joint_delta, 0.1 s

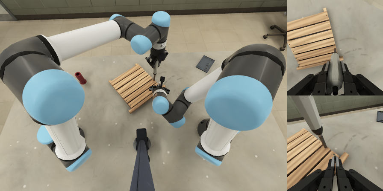R joints 49 17 148 196 130 -128, 343 -128 82, 74 -12 -66, -22 -97 -6, 2. L joints 43 21 86 107 90 65, 427 -105 209, 0 0 -100, 38 -93 0, 27. Camera -97 -3 844, 45 -2 -89, -5 -100 0

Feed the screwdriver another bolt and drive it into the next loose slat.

R501552479554496437498 L499501504506498499490
